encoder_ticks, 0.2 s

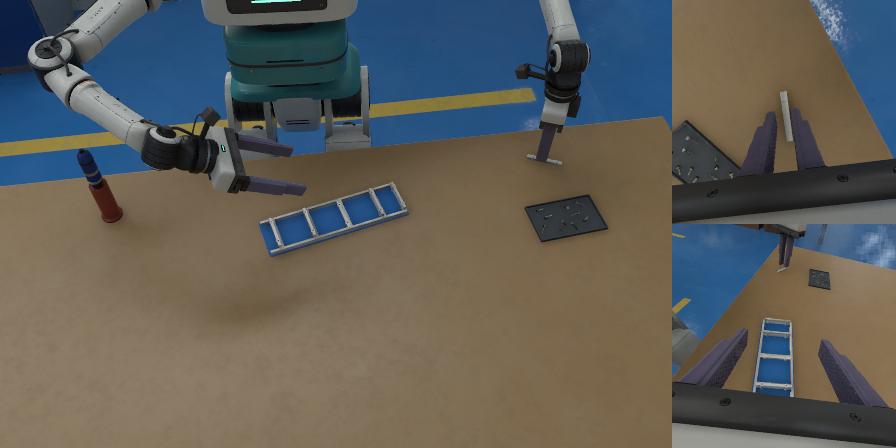R joints 84 37 -93 89 -37 55 -76, 446 24 951, -23 84 -50, 97 26 0, 96. L joints 107 107 -119 103 -97 79 -113, 274 573 798, 0 -1 -100, -94 35 -1, 20. Torso joints 323. Base. Camera 1350 150 1920, -62 -3 -78, 1 100 -5
3003,2475,986,3063,1628,2670,1179,96,3264,3265,697,3215,946,2942,759,20,323,0,0,2048

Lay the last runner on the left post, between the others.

3003,2475,986,3063,1628,2670,1180,96,3251,3257,680,3198,943,2913,744,20,323,0,0,2048
